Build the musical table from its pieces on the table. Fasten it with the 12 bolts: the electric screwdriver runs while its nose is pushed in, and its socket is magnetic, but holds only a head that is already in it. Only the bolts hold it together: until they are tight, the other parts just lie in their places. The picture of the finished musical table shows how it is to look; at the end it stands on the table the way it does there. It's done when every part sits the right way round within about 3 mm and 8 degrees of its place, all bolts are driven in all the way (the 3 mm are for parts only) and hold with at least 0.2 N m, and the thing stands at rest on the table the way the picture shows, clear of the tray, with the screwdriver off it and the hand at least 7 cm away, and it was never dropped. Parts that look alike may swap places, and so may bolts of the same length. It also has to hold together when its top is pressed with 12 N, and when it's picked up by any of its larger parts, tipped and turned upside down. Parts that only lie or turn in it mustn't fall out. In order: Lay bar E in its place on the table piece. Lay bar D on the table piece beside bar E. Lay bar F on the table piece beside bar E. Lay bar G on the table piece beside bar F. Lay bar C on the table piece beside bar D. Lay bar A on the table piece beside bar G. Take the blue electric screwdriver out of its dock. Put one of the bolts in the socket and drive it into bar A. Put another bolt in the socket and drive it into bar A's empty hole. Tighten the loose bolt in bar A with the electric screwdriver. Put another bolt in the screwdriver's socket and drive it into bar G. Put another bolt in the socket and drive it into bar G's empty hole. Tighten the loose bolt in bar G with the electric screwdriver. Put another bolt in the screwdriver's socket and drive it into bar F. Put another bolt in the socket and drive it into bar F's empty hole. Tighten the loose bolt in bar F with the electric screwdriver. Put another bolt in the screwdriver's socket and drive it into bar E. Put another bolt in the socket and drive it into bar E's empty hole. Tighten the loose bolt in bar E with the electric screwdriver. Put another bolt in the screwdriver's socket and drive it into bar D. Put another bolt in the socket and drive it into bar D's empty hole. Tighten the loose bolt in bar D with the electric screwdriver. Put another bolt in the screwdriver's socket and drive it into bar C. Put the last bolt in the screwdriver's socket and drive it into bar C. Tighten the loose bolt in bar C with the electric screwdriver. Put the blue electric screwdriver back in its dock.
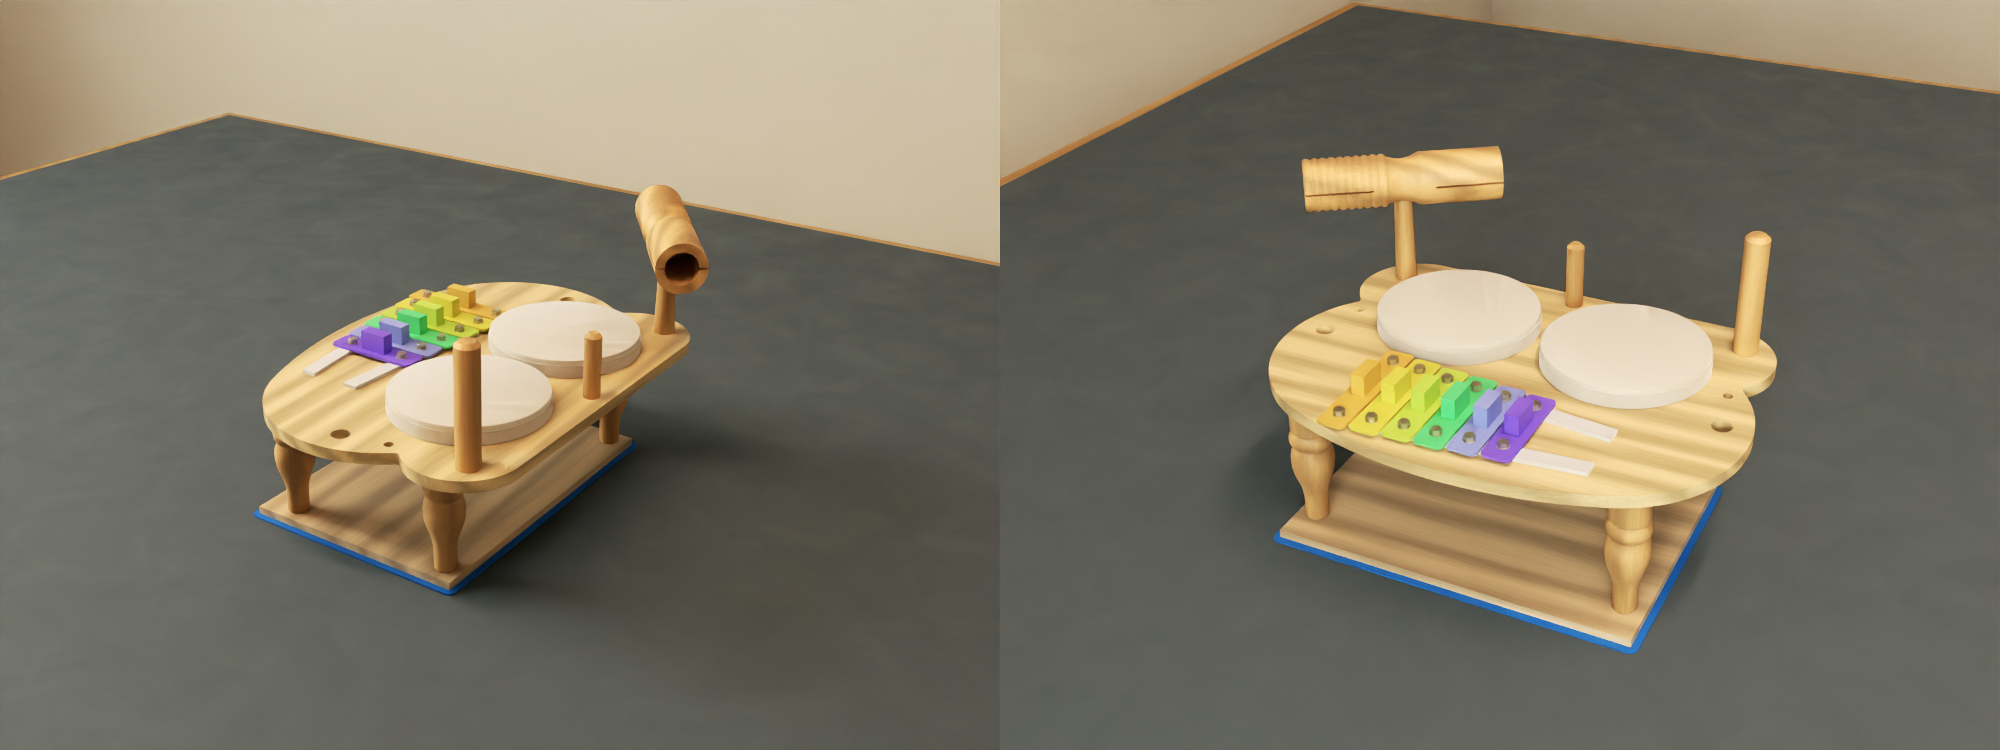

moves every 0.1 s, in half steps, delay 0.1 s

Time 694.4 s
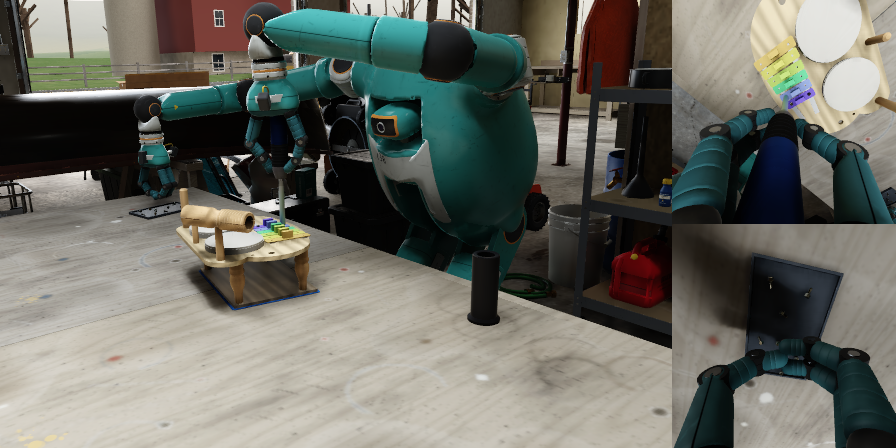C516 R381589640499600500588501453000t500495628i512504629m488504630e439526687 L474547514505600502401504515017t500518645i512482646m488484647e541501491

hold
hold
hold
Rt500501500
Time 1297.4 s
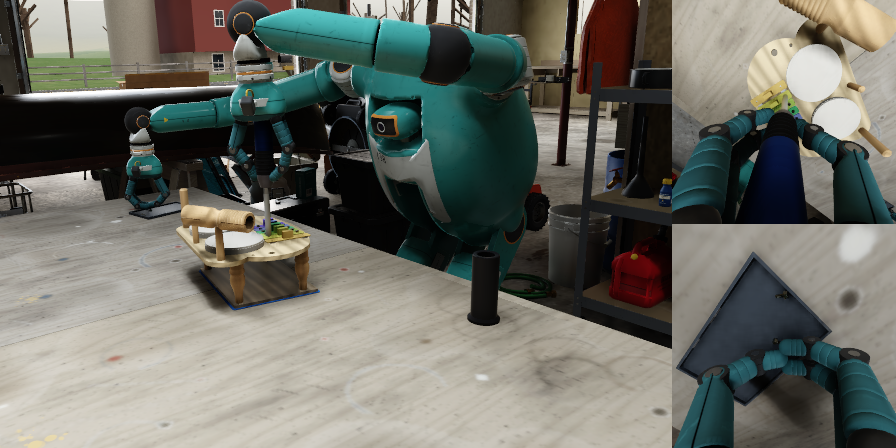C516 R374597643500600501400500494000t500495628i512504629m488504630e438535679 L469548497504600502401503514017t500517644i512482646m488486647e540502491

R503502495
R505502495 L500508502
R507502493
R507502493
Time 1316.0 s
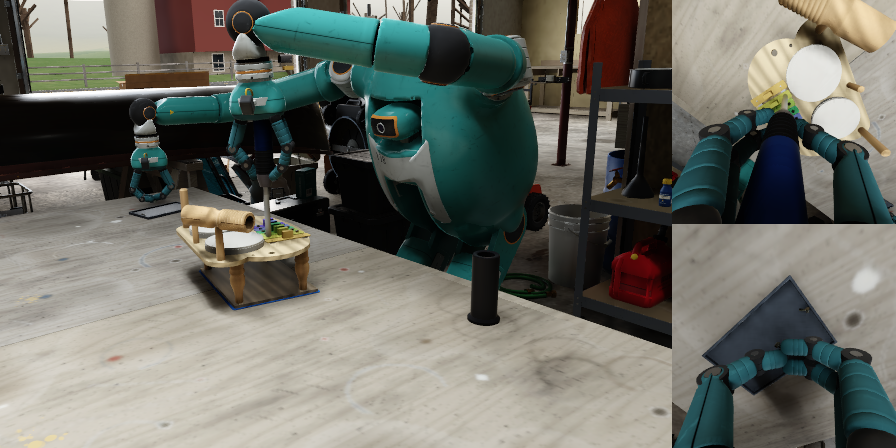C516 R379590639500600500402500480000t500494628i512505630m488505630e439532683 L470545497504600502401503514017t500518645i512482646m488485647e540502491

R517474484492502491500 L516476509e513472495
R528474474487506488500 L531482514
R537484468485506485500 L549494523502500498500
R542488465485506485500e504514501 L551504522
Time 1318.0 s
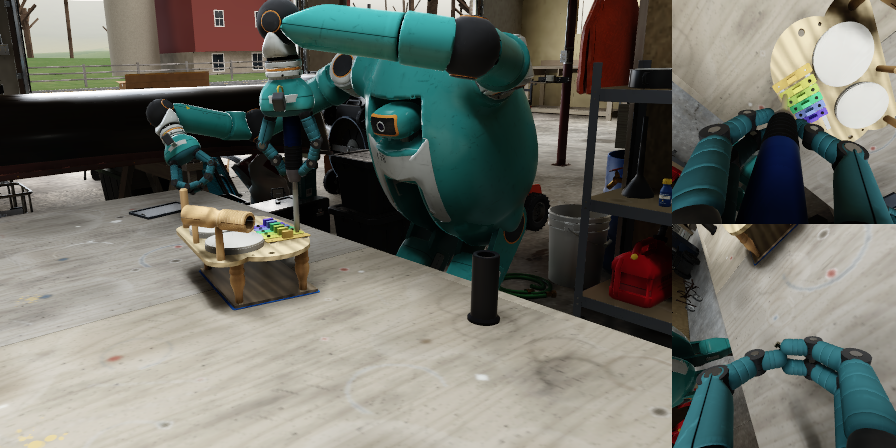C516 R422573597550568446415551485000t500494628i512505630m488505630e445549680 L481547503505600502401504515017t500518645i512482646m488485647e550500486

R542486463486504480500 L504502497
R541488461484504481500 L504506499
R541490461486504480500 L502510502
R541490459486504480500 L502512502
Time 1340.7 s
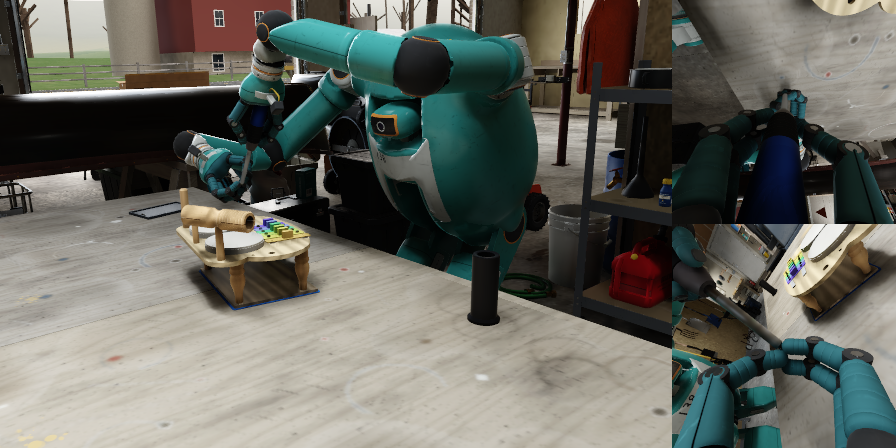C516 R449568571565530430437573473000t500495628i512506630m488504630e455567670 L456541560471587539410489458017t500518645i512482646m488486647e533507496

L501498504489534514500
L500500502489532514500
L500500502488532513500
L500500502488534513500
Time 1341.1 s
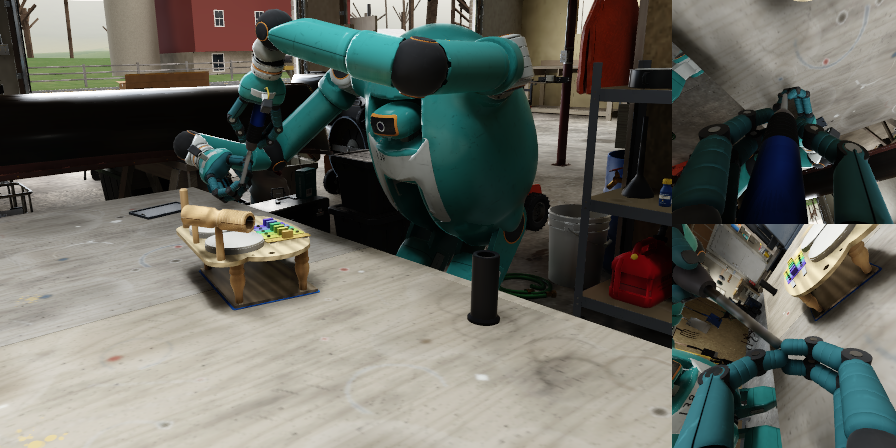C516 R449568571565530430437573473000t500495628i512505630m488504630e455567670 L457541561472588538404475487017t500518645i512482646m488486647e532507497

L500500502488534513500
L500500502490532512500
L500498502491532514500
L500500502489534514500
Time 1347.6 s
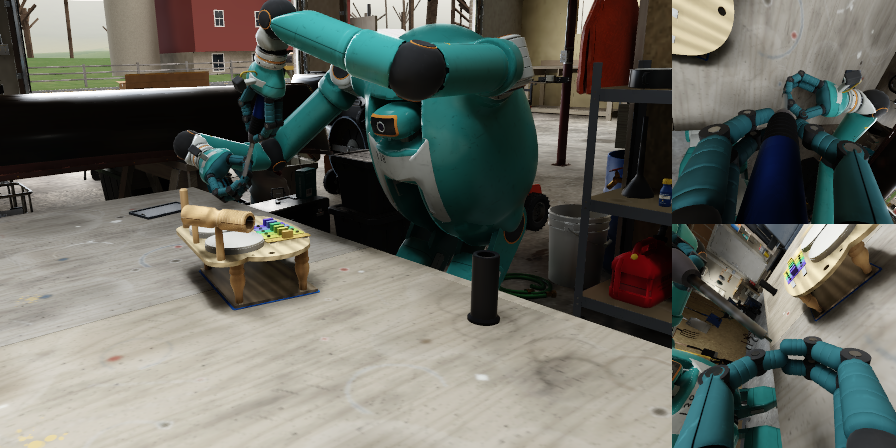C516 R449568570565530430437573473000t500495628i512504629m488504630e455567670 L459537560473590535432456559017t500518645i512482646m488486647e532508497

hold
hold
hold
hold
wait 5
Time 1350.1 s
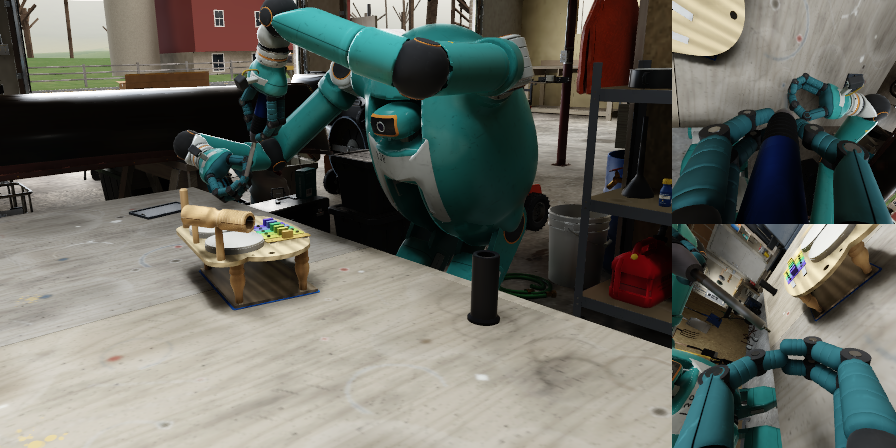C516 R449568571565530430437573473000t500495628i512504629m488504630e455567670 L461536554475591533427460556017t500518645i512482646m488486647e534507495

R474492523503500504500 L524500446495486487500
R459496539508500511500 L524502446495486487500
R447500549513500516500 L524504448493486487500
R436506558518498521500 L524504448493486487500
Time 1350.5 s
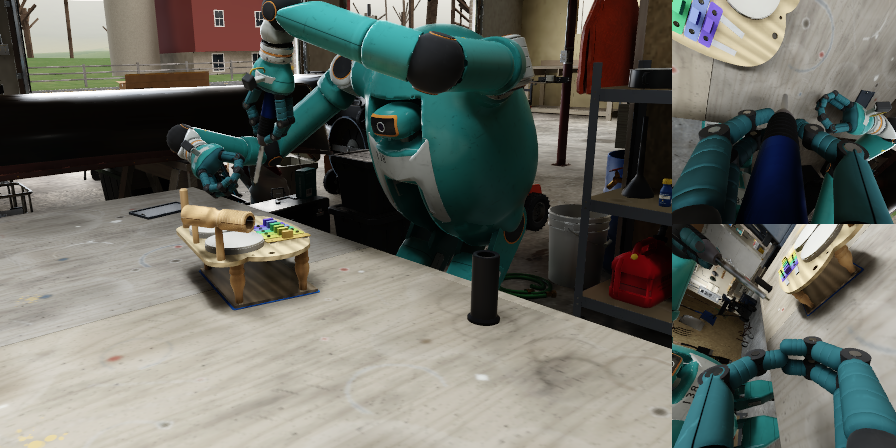C516 R440568579562538432432570477000t500495628i512504629m488504630e451561674 L466537543480594527418469549017t500518645i512482646m488486647e539505492

R430510561523498526500 L524504446493486487500
R429514563524498528500 L522504445493486487500
R431520565524498528500e479458516 L522502445493486487500
R431520563526496528500 L522500445494486489500
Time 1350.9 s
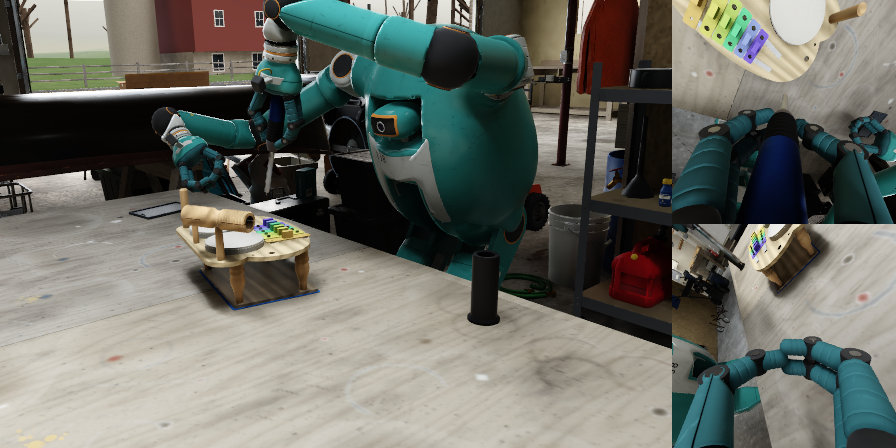C516 R423572595552563443418556488000t500495628i512504629m488504630e446551679 L472538529488597520410481540017t500518645i512482646m488486647e544503489

R430516561526496528500 L522500447492486489500
R430516559524496528500 L524502446492486489500
R432518558524496528500 L522500449492486489500
R434518556526496528500 L521498449492484489500
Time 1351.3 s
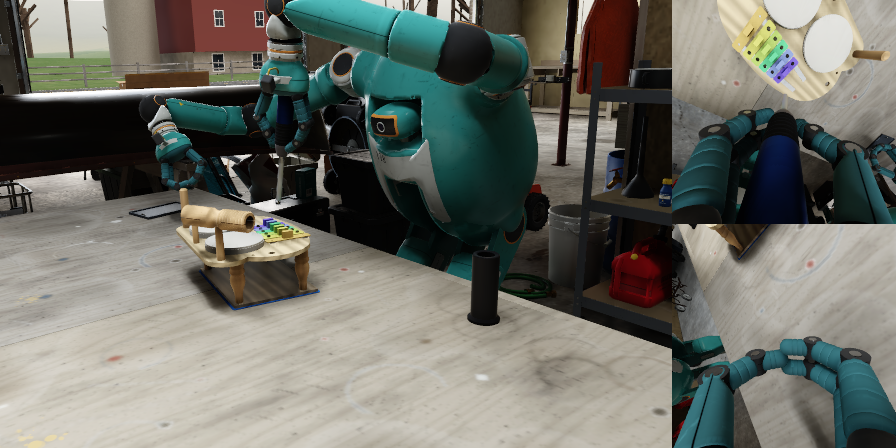C516 R409576606540580456410542494000t500495628i512504629m488504630e441541680 L477538519493599514406489532017t500518645i512482646m488486647e549502487

R434518556526496528500 L520496447492484489500
R432518558526496528500 L522498447492486489500
R432518558526496528500 L523502451490486490500
R430520557526496528500 L521506453490486492500e517482495
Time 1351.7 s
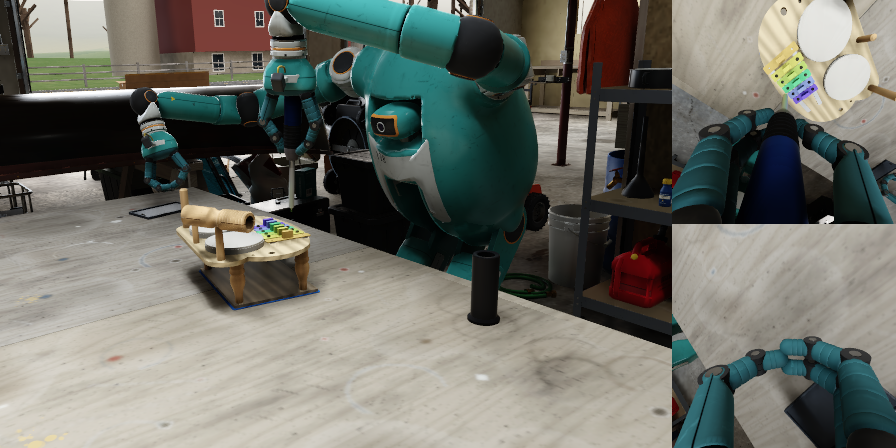C516 R394580620524594474403524498000t500495628i512504629m488504630e439534680 L482539507499600507402498521017t500518645i512482646m488486647e552500485

R430520557526496528500 L517510460492488491500e518476497
R431520554525496526500 L511514473495492495500
R435522554525496524500 L506518487497494496500
R450524545520498520500 L503520495
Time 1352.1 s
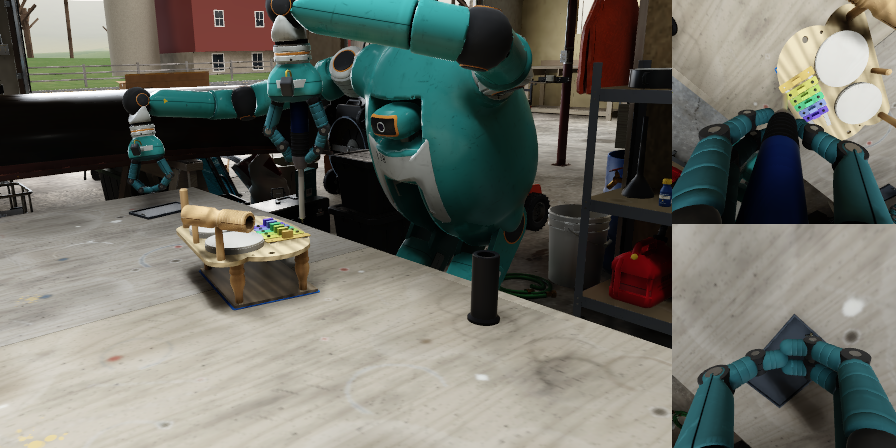C516 R378585633507600493400506497000t500495628i512504629m488504630e437531678 L484542500504600503401503514017t500518645i512482646m488486647e554498485

R465522531515498515500 L500512500
R483518518 L500506502
R495512507
R500506502500500502500
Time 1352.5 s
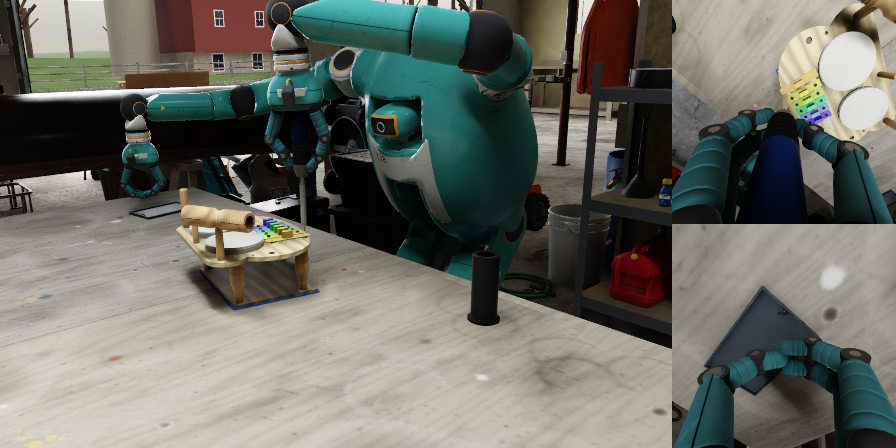C516 R374589638500600500400500496000t500495628i512504629m488504630e437531677 L484544500504600503401503514017t500518645i512482646m488486647e554499484

hold
L500498500
R500500500
hold
hold
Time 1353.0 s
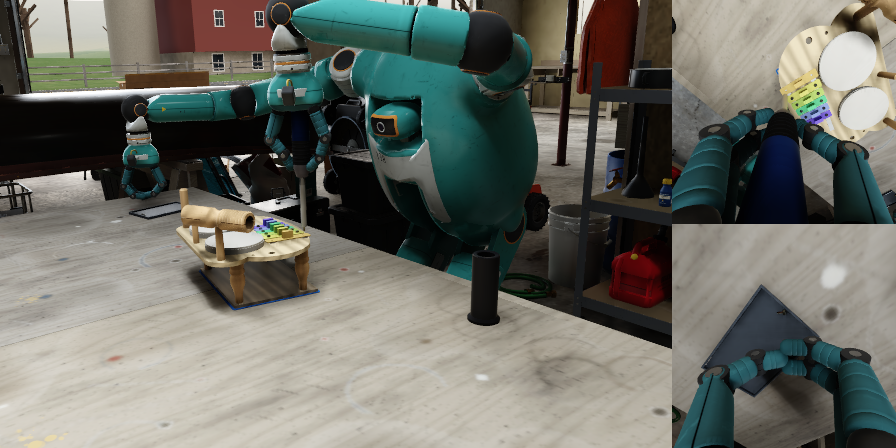C516 R374589638499600500400499496000t500495628i512504629m488504630e437531678 L484544500504600503401503514017t500518645i512482646m488486647e554499484

hold
hold
hold
hold
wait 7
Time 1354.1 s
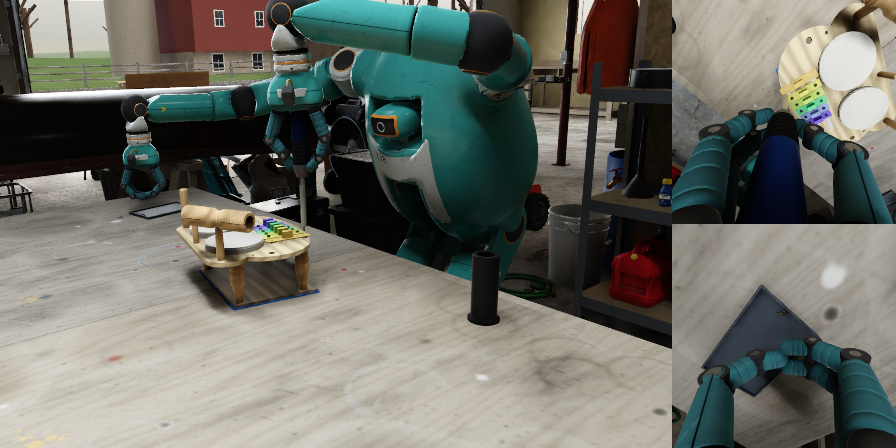C516 R374589638499600500400499496000t500495628i512504629m488504630e437531678 L484544500504600503401503514017t500518645i512482646m488486647e554499484

hold
hold
Li500527487
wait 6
Lm500514494
hold
hold
hold
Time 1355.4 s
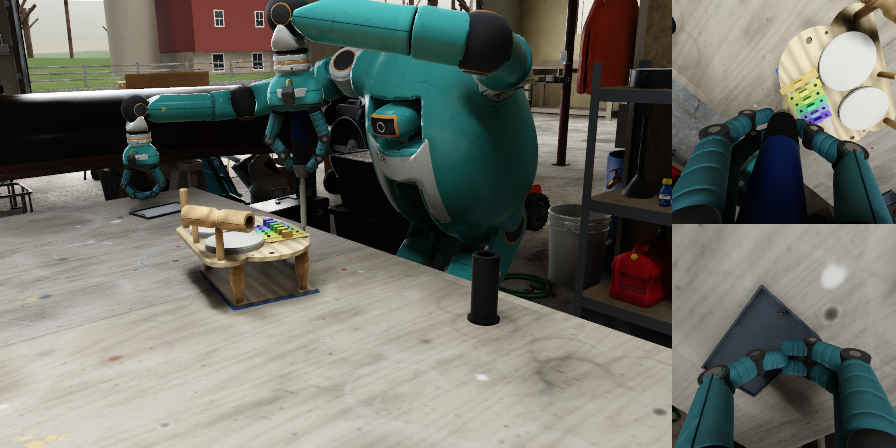C516 R374589638499600500400499496000t500495628i512504629m488504630e437531678 L484544500504600503401503514017t500518645i512482646m488486647e554499484

hold
hold
hold
hold
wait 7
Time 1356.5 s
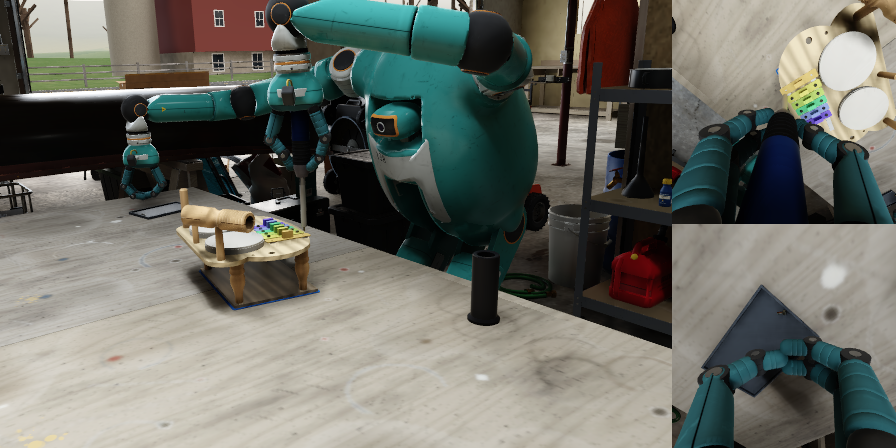C516 R374589638499600500400499496000t500495628i512504629m488504630e437531678 L484544500504600503401503514017t500518645i512482646m488486647e554499484

hold
hold
hold
hold
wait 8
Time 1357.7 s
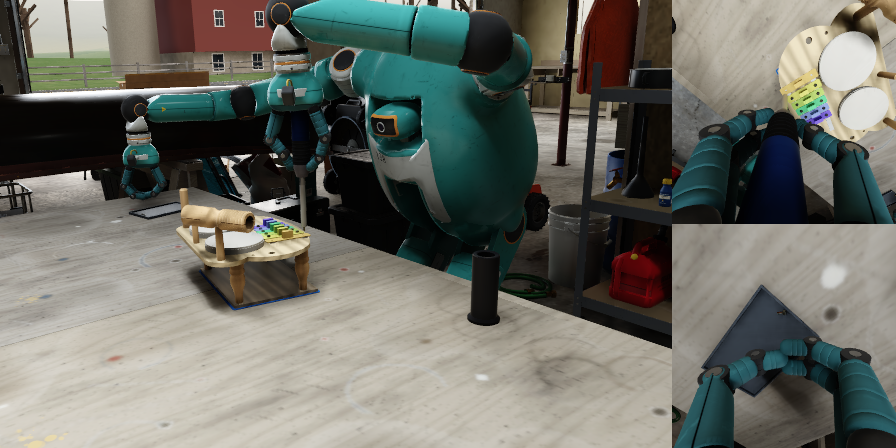C516 R374589638499600500400499496000t500495628i512504629m488504630e437531678 L484544500504600503401503514017t500518645i512482646m488486647e554499484

hold
hold
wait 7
L499500496
L498500490
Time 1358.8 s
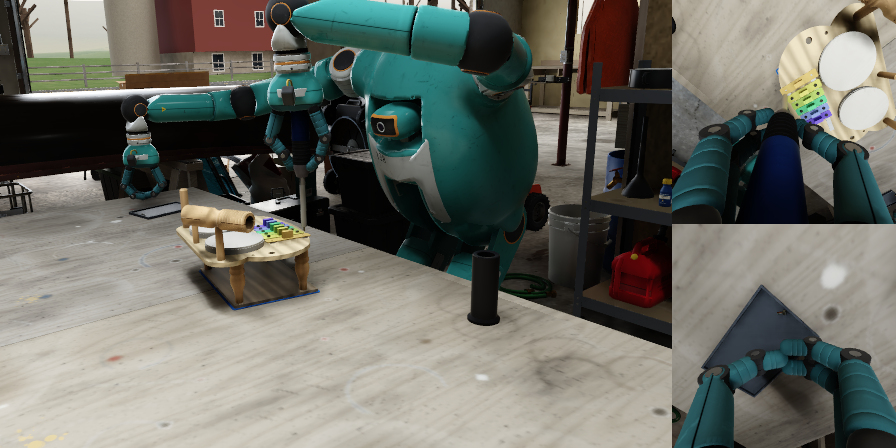C516 R374589638499600500400499496000t500495628i512504629m488504630e437531678 L484544500504600503401503514017t500518645i512482646m488486647e554499484

L498502488
L499502494
L500502498
R500500500 L500502500
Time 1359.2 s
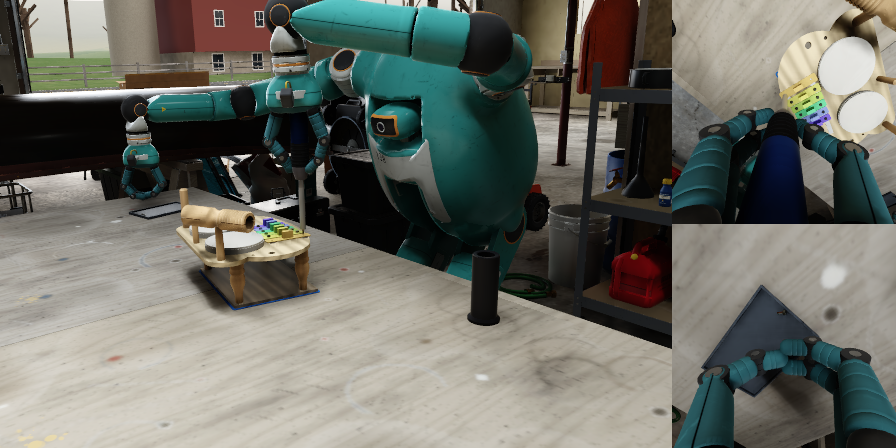C516 R374589638499600500400499496000t500495628i512504629m488504630e437531678 L484545498504600503401503514017t500518645i512482646m488486647e554499484

L502504500
Lm500514495
L502502500
L500502502
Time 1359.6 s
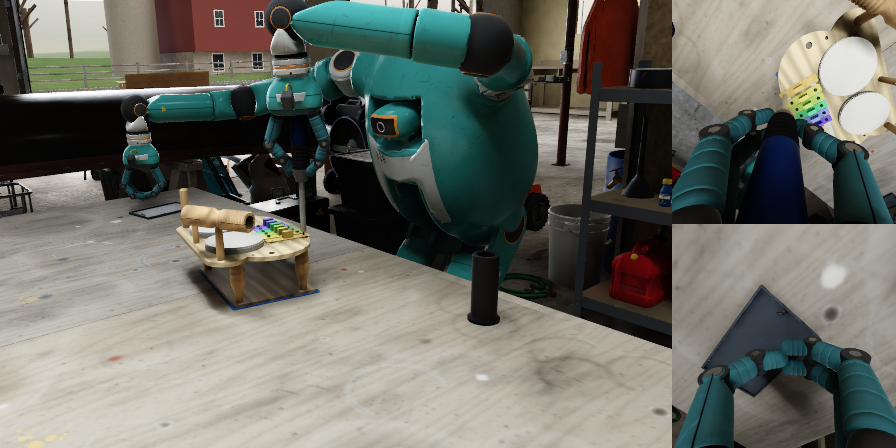C516 R374589637499600500400499496000t500495628i512504629m488504630e437531678 L484546498504600503401503514017t500518645i512482646m488486647e555499484

hold
L498502502
hold
L498502500
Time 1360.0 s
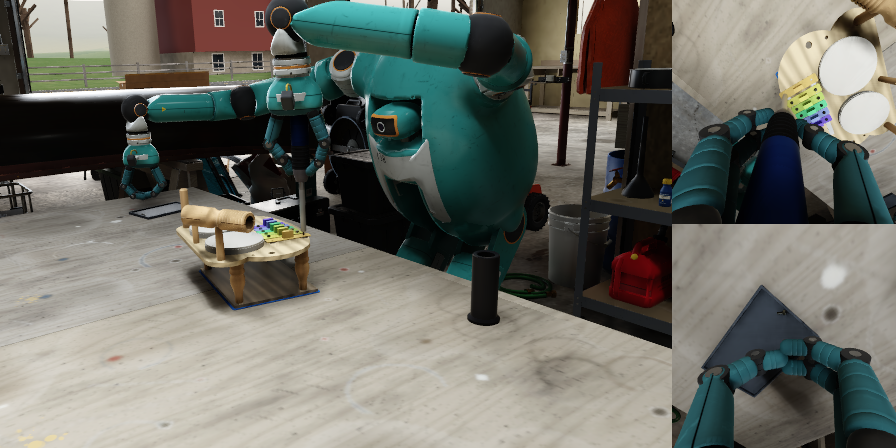C516 R374589637499600500400499496000t500495628i512504629m488504630e437531678 L484546499504600503401503514017t500517645i512482646m488486647e555499484

L498502498
L500502498
L502502498
L504502499
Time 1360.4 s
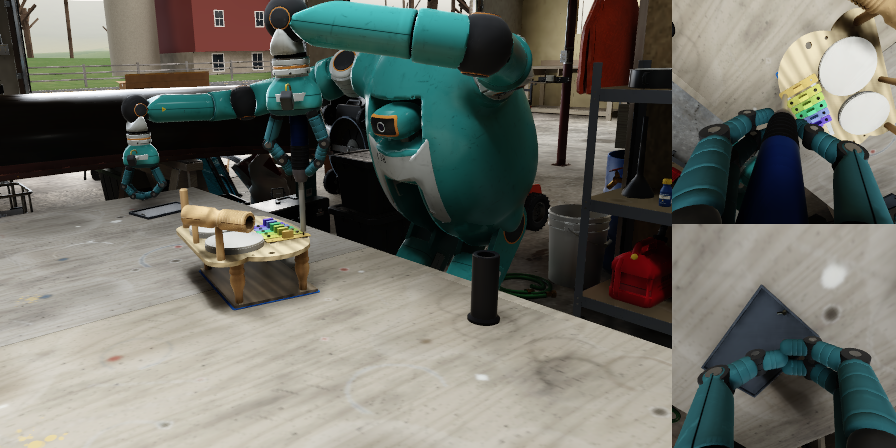C516 R374589638499600500400499496000t500495628i512504629m488504630e437531678 L484546498504600503401503514017t500518645i512482646m488486647e554499484

L502500502
hold
L498502502
hold
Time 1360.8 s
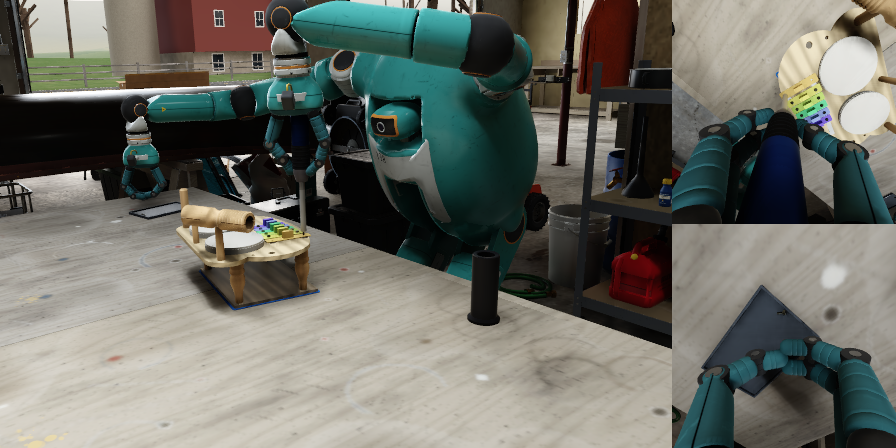C516 R374589637499600500400499496000t500495628i512504629m488504630e437531678 L484546499504600503401503514017t500518645i512482646m488486647e555499484

L496500503
L497500505
L499500504
L498498502
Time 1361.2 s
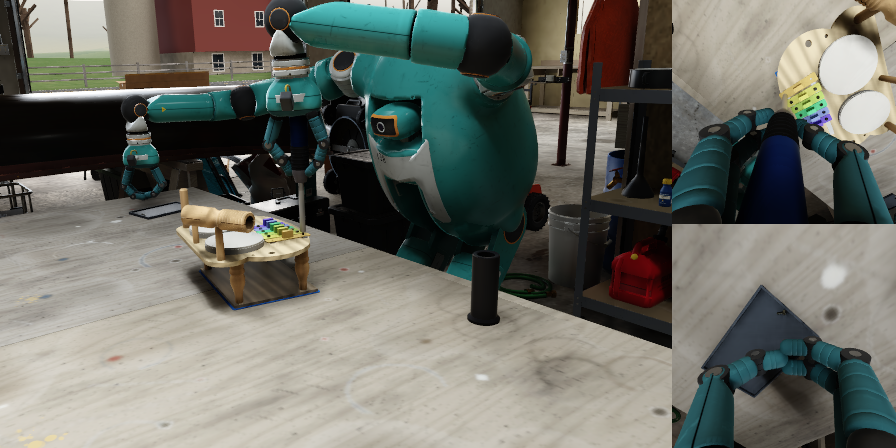C516 R374589637499600500400499496000t500495628i512504629m488504630e437531678 L484546499504600503401503514017t500518645i512482646m488486647e554500484

L498500500m500514494
L496500499
L498502498
L502502498
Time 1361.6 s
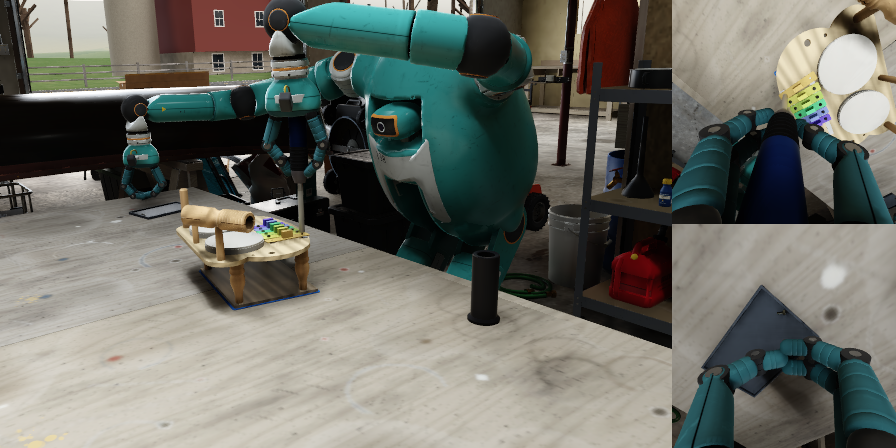C516 R374589637499600500400499496000t500495628i512504629m488504630e437531678 L483546499504600503401503514017t500518645i512482646m488486647e554500485

L504504497
L504502499
L504502501
L503502504
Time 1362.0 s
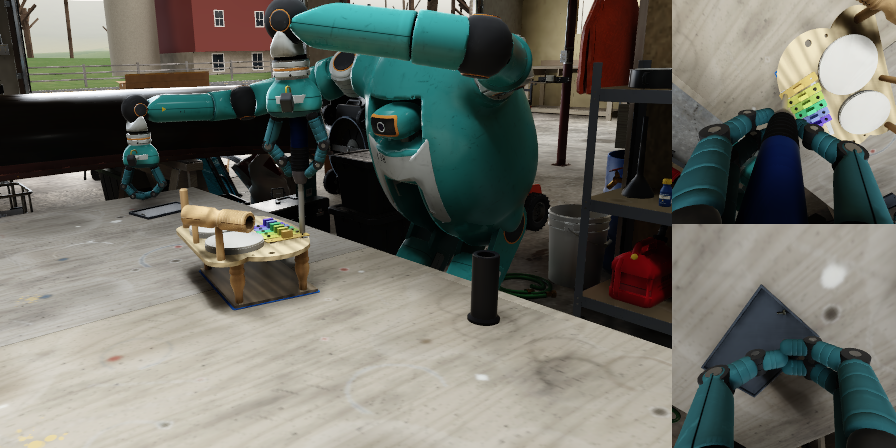C516 R374589637499600500400499496000t500495628i512504629m488504630e437531678 L484546499503600503401503514017t500518645i512482646m488486647e555500484

L501502504
L496502503500500500500
hold
L496500499
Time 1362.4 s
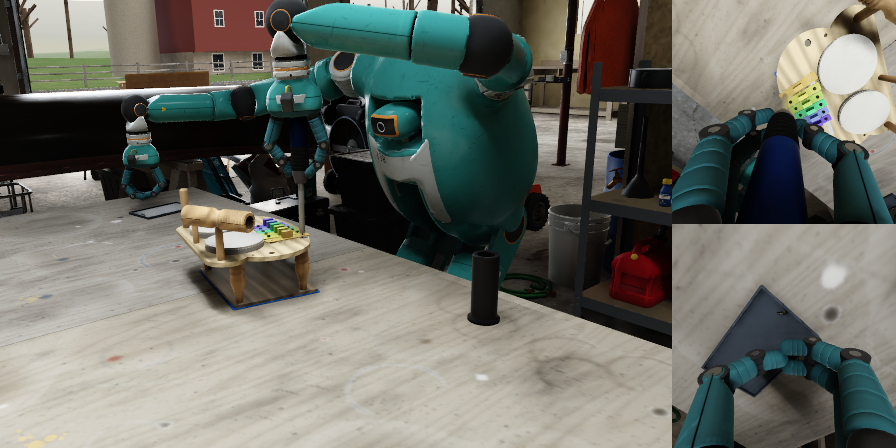C516 R374589637499600500400499496000t500495628i512504629m488504630e437531678 L484547499503600502401503514017t500518645i512482646m488486647e554500484

L497500496
L499500496
hold
L500502500
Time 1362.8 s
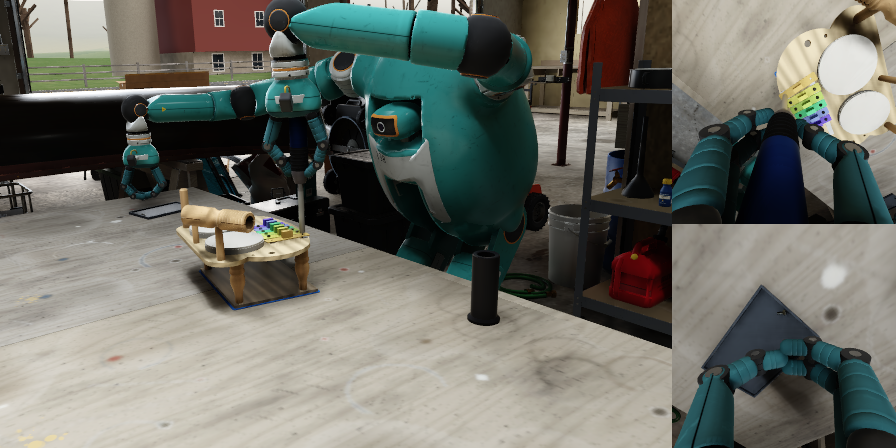C516 R374589638499600500400499496000t500495628i512504629m488504630e437531678 L483546499504600503401503514017t500518645i512482646m488486647e554500484

L500502502
hold
hold
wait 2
Le492548500
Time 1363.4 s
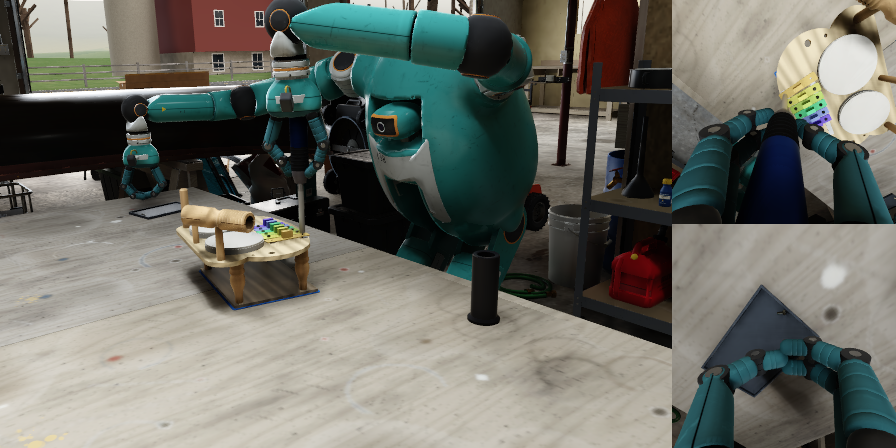C516 R374589638499600500400499496000t500495628i512504629m488504630e437531678 L484547499503600503401503514017t500518645i512482646m488486647e554500484

hold
hold
L500500500
hold
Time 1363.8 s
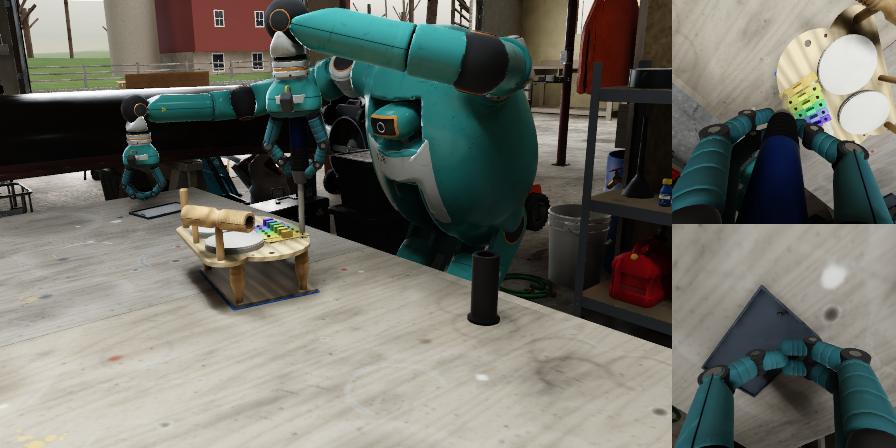C516 R374589638499600500400499496000t500495628i512504629m488504630e437531678 L484546499503600503401503514017t500518645i512482646m488486647e553506484

hold
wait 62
R499502494 L500502500
R497506484 L500506500e502494500
R494512471 L498508500
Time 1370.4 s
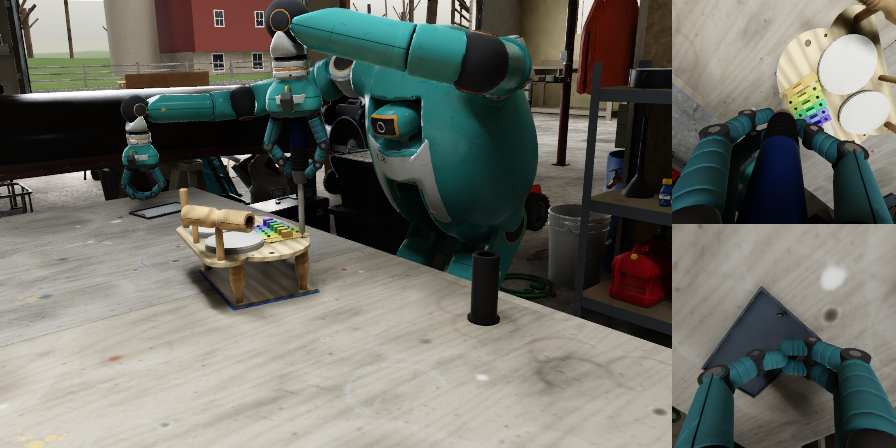C516 R373590635499600500400499497000t500495628i512504629m488504630e437531676 L484547499503600503401503514017t500517645i512482646m488486647e553505484

R492520459 L500510500e504490499
R491524455 L500512498
R492524459
R495520473
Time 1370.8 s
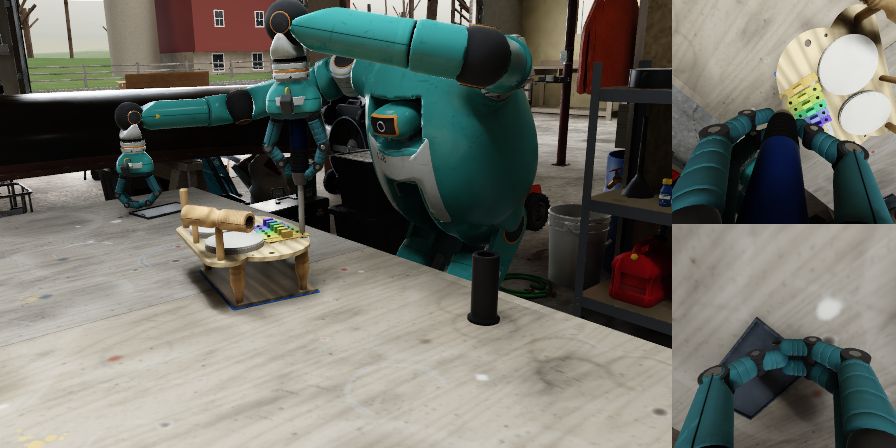C516 R372594627500600500400500496000t500495628i512504629m488504630e435533667 L484547499503600503401503514017t500517644i512482646m488486647e554504484

R495516487 L500508498
R497510496
R500506502 L502508500
R503502505
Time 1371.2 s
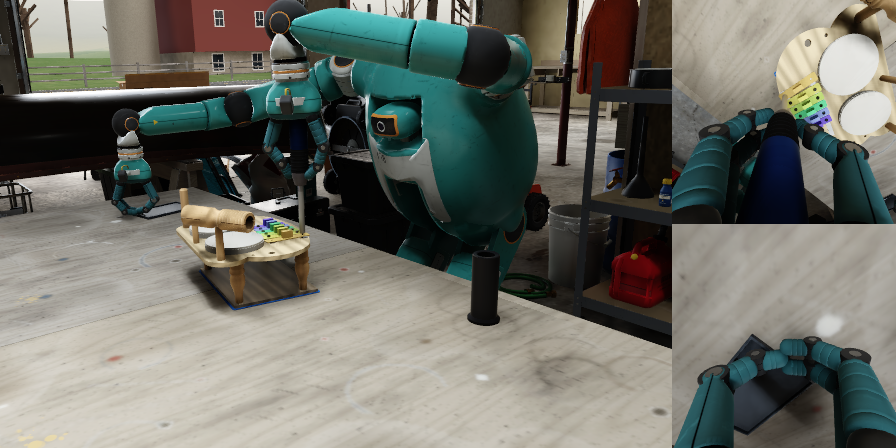C516 R371597626499600500400499496000t500495628i512504629m488504630e435534665 L484547499503600503401503514017t500517645i512482646m488486647e554504484

R505500507
R510500510
R515500513e507510523 L500508498
R517500513
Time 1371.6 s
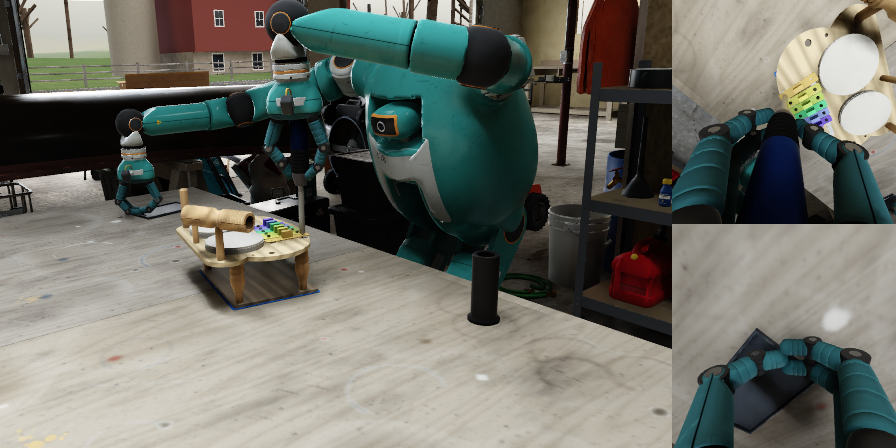C516 R374596628499600500400499496000t500495628i512504629m488504630e436535669 L484548499503600503401503514017t500517644i512482646m488486647e554504484

R516502511
R514502511 L500510500
R515502513
R515502513 L502506500
